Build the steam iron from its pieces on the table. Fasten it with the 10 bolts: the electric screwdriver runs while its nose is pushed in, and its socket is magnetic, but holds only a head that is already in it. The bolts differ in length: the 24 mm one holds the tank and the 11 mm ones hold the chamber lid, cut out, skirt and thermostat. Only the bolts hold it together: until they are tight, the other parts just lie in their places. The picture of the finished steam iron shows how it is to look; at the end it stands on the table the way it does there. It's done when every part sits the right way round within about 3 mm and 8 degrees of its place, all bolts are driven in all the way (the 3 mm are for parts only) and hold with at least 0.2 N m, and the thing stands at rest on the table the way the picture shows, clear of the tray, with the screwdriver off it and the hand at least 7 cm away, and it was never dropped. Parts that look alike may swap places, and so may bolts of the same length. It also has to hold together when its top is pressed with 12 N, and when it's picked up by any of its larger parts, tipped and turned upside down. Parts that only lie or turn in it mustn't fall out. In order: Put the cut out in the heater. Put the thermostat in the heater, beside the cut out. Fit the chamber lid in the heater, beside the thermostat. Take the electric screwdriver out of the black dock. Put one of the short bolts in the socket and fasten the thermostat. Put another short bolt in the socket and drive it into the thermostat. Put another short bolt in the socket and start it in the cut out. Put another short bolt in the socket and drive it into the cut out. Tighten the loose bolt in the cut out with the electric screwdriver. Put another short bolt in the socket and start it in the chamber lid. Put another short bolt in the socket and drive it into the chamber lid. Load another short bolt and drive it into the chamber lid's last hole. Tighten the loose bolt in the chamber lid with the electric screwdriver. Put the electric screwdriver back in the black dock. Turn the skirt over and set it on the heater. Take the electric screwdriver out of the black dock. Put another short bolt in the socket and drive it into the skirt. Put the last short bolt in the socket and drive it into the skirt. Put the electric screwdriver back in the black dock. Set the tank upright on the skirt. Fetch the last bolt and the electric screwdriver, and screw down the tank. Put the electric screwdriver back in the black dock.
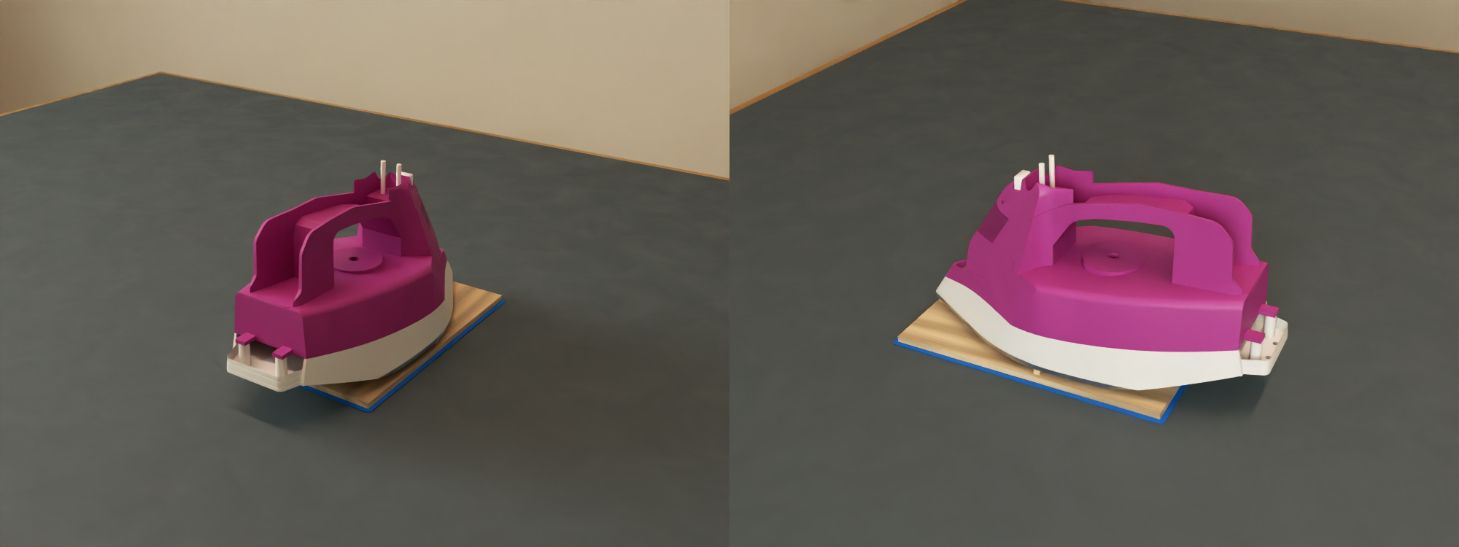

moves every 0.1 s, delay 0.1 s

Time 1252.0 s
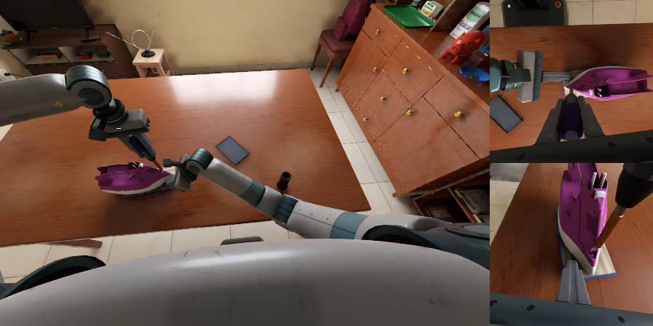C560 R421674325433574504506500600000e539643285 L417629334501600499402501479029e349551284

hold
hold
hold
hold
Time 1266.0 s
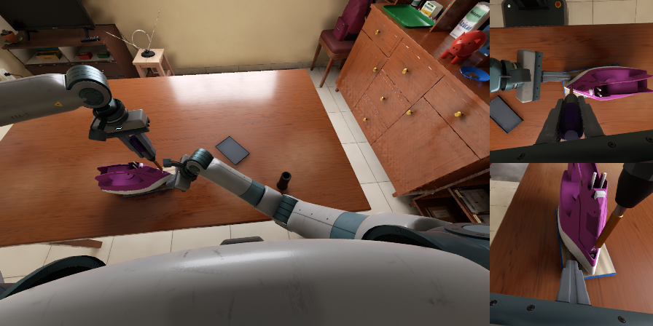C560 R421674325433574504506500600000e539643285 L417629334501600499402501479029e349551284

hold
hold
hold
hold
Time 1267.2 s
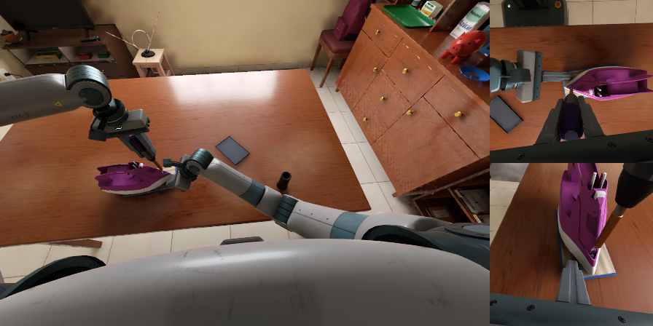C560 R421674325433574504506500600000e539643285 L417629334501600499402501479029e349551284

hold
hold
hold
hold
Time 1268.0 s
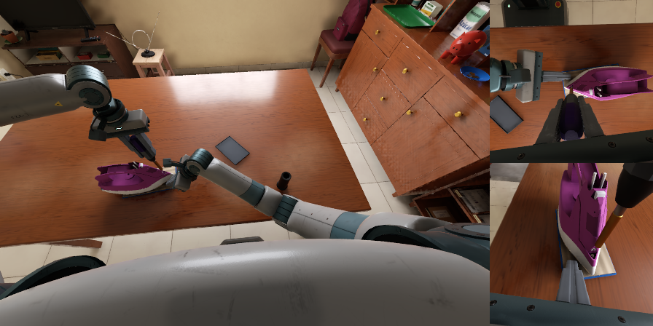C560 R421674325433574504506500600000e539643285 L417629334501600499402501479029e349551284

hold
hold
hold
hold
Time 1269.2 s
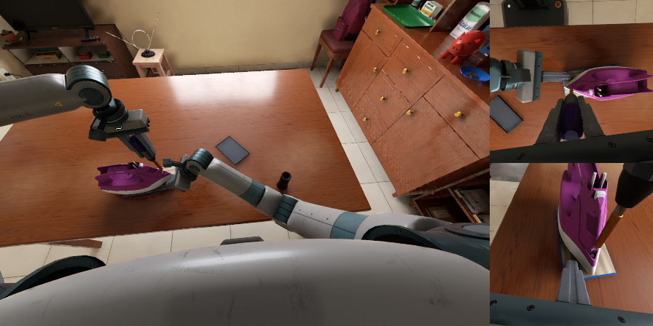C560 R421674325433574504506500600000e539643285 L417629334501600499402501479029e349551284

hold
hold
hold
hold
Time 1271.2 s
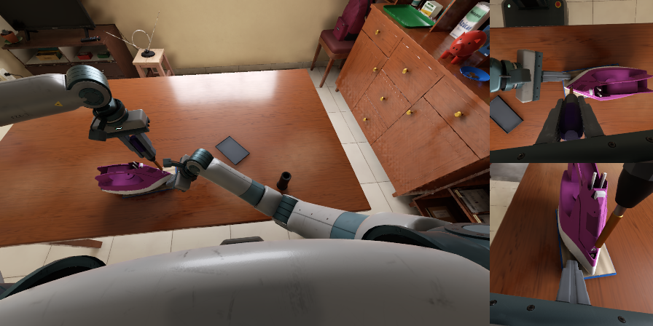C560 R421674325433574504506500600000e539643285 L417629334501600499402501479029e349551284

hold
hold
hold
hold
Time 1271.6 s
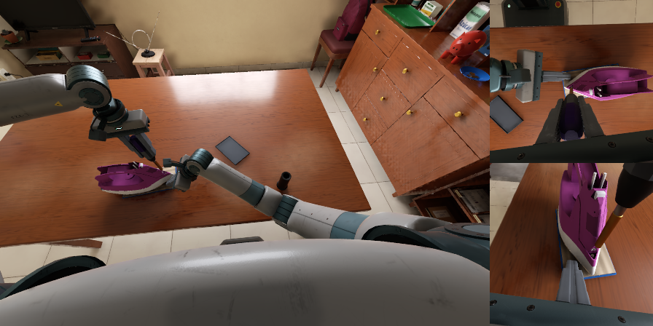C560 R421674325433574504506500600000e539643285 L417629334501600499402501479029e349551284

hold
hold
R504510499e497497497
R504502499e494497495
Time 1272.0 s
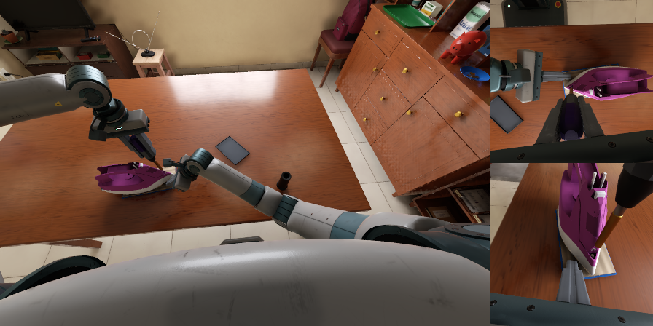C560 R421674325433574504506500600000e539643285 L417629334501600499402501479029e349551284

R506491500500499497500
R512476502502497497500e495497502
R521463504505494497500
R534459506509489496500
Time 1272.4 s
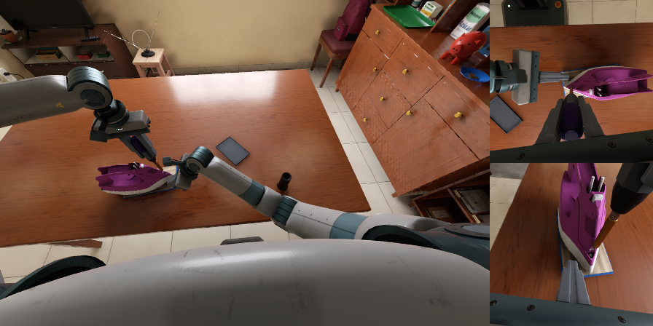C560 R423671324435576503504499600000e539644283 L417630333501600499402501479029e349551284

R547463509512486495500
R555466511514482495500
R559469512514480494500e546485537
R561470512516477494500
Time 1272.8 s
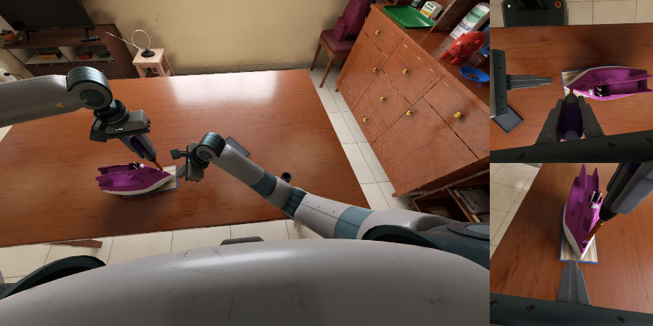C560 R438658328439579504488486598000e547642290 L417630333501600499402501479029e349551284

R563472512517475493500
R563473511519472492500e556470544
R564474512520468491500e559462547
R565474512521464491500
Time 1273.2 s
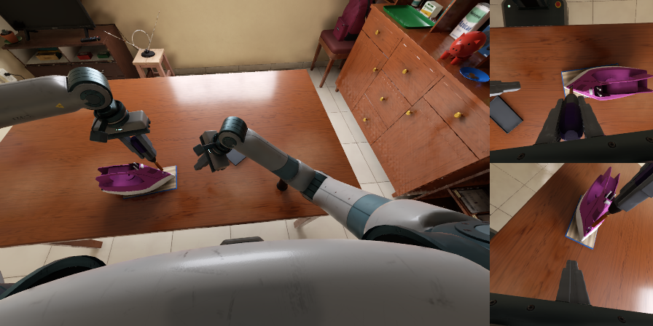C560 R458649331444583504459469586000e564635303 L417630333501600499402501479029e349551283

R564475513521461490500 L505497499
R563475512521459490500 L516495499501501500500
R560476511521458490500 L530492498501502500500
R558478510520457490500 L546490497500503501500
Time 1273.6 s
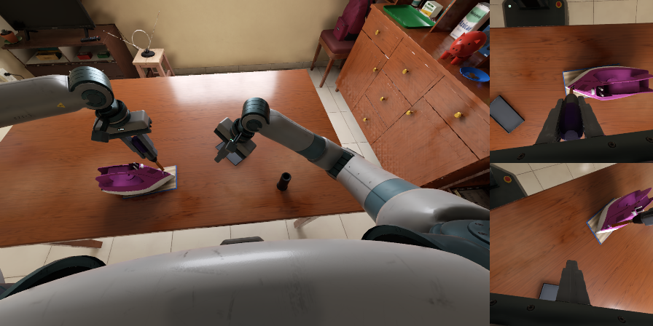C560 R479641336453588503424458550000e583621316 L420630333501600500402501480029e349551284

R557479510519456490500 L558488496500504501500
R556480510518456490500 L565487495500505500500e538496550
R555480510517455490500 L568487494500506500500
R554480508516455490500 L568487494500507499500
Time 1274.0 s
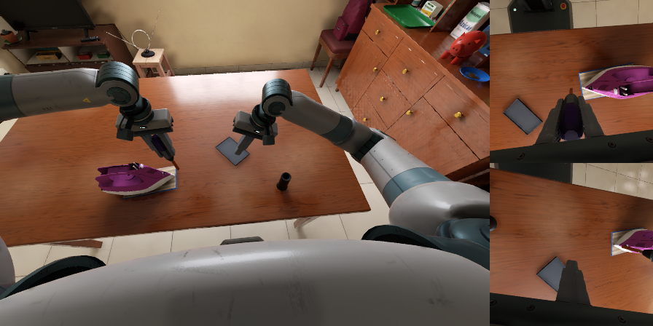C560 R497634339462592502408462497000e598607322 L438626332500600500401500484029e358551297

R554480509515455490500 L568487494500508499500
R555480509514455490500 L568487494500509499500e555495547
R555480510513454490500e535461499 L568488494500510500500
R557479510511453490500 L568488494500511500500
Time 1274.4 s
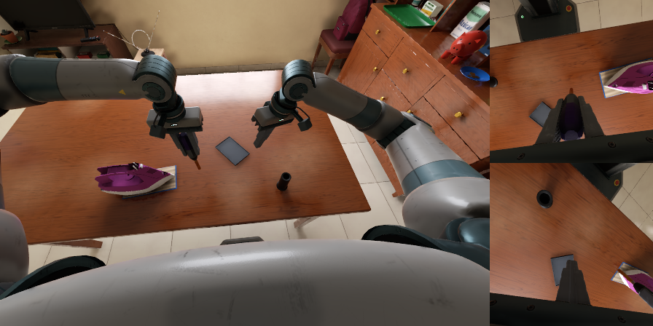C560 R515627343472596502420478445000e610593324 L460622330500600500400500493029e375549314

R559478510510453490500 L568489494500512500500
R561478510509454490500 L568490493500512499500
R562477510508456491500 L568490493500512499500
R562476511506458491500 L568489493500511499500
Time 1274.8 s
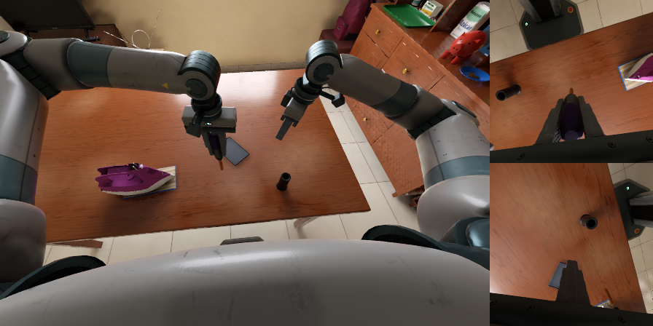C560 R535621346482598501459493409000e622581322 L483619328500600499400500507029e396547327

R563475511505461492500e533469482 L568489494501511499500
R562476511503464492500 L567490494501510500500
R562477511503467493500e531471478 L567491494501509500500
R562477512502471494500e529471476 L566492493500508500500
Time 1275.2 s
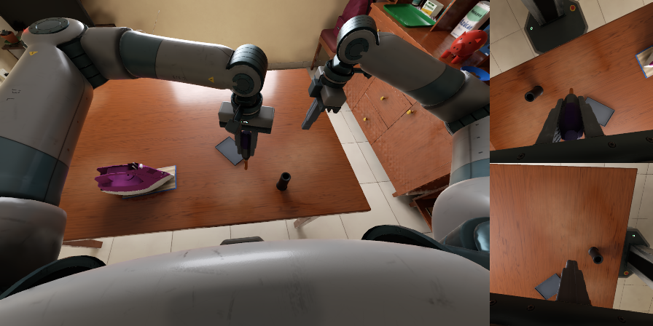C560 R556612350491600500502500400000e634570315 L506616326500600500402500520029e419546335

R562477512501474494500e529467474 L566494494500507499500
R560477512501477495500 L566497494500506499500
R555478510501480496500 L563501494501505499500
R546482508501484497500 L555508495501504499500
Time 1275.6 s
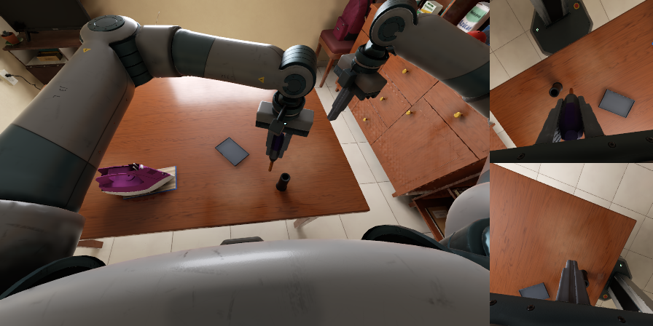C560 R576607355497600500532501405000e644561307 L528616324499600499404499527029e442546337

R535486506500488497500 L543514496501503499500
R520491503 L525517497
R507495501 L509517498
L500512500
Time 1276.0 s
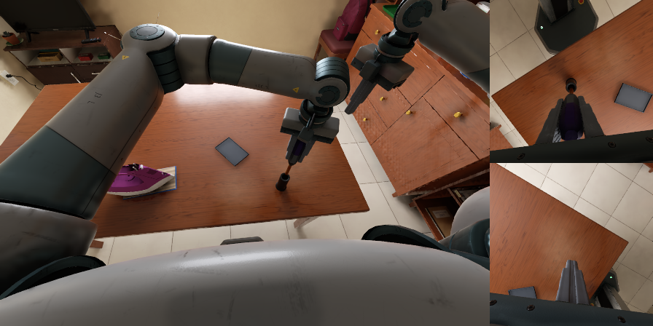C560 R588603357499600500544500410000e647558301 L542621323499600499405499531029e457549336

L498507499
hold
hold
hold
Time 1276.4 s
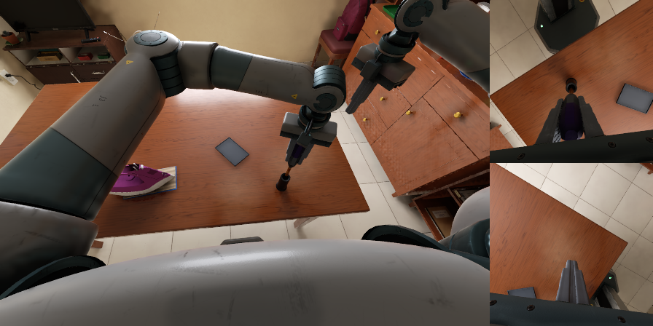C560 R588603357500600500545500410000e648557301 L542624323500600500405500531029e458551336

hold
hold
hold
hold
hold
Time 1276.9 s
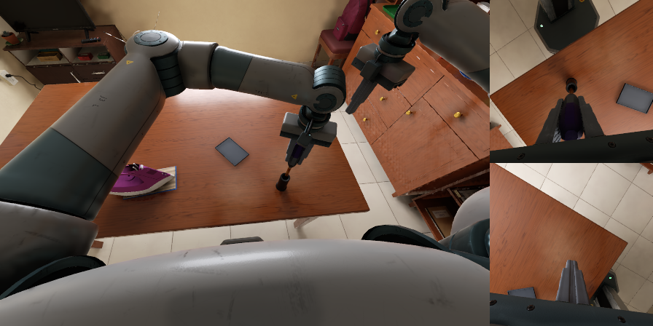C560 R588603357500600500544500410000e648557301 L542624323500600500405500531029e458551336

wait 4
L499500499
L498507498
L498517497500501499500
L498528497
L498535498
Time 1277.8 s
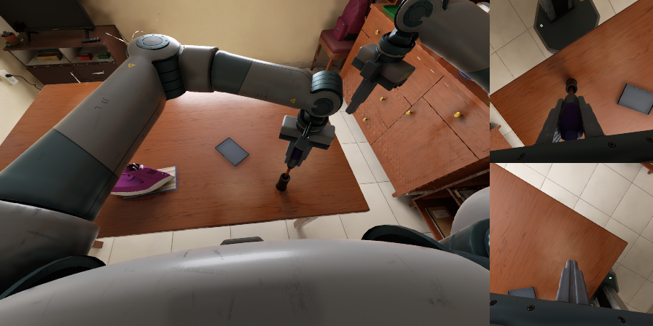C560 R588603357500600500544500410000e648557301 L542628323500600500405500531029e458553336

L498539499
L499538499
L499532498
L500523498
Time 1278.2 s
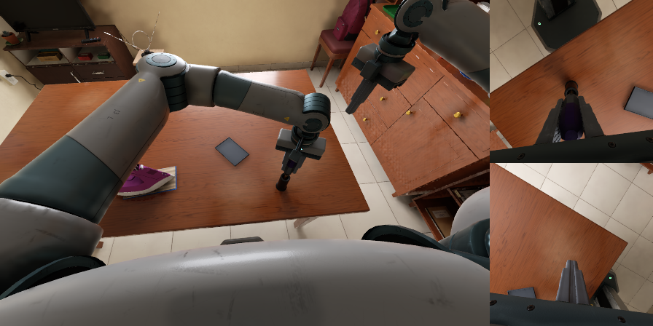C560 R588603357500600500544500410000e648557301 L542641323501600499405501531029e458561335

L499516498
L499512499
L499512499
L499510499
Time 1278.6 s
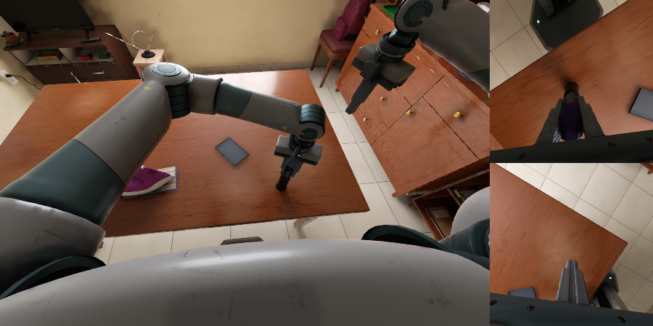C560 R588603357500600500544500410000e648557301 L542648323501600500405501531029e458565334

L499506499
hold
L499500498
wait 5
L499501498499500500517
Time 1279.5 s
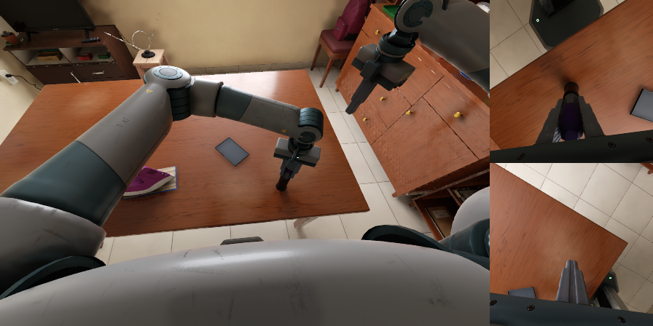C560 R588603357500600500544500410000e648557301 L542650323501600500405501531029e458567334

hold
hold
hold
hold
hold
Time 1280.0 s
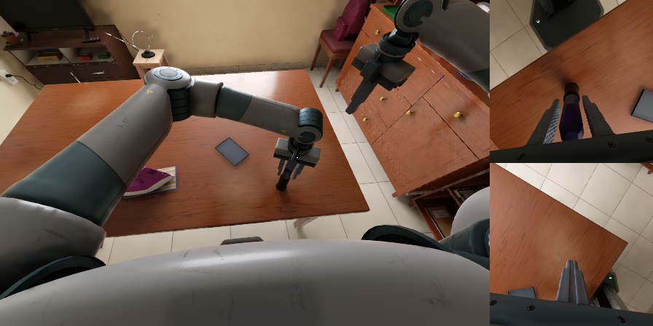C560 R588603357500600500544500410000e648557301 L542650323501600499405501531046e458568334

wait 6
R499499499500500500540
R499499499500500500540 L499494499
R499499499500500500540 L499487499
R499498499500500500511 L499475499
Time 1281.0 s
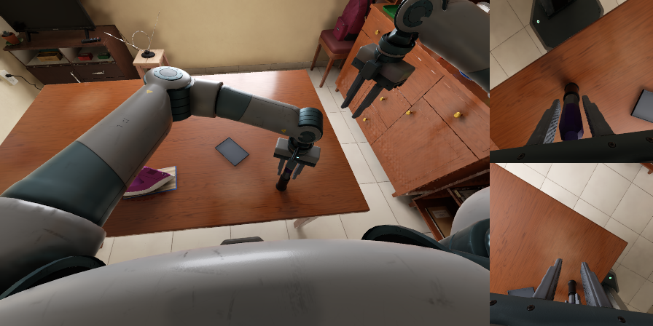C560 R588603357500600500544500410049e648557301 L542650323501600499405501531046e458567334

L499465499
L499457499
L499453499
R499499498 L499451499
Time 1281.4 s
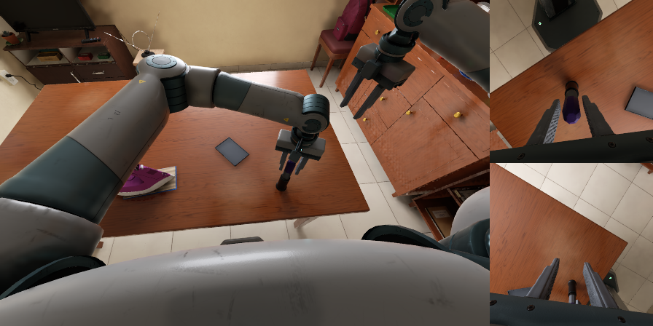C560 R588603357499600500544500410050e648557301 L542638323501600499405501531046e458561335

L499451499
L499457499
L499465499
L499476499
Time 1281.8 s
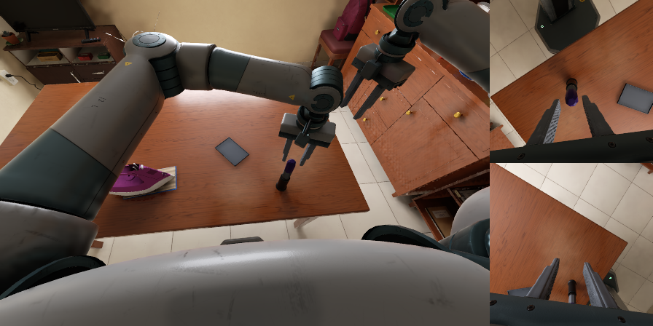C560 R588603357499600500544500410050e648557301 L542623323501600499405501531046e457552336

hold
hold
L499498499
hold
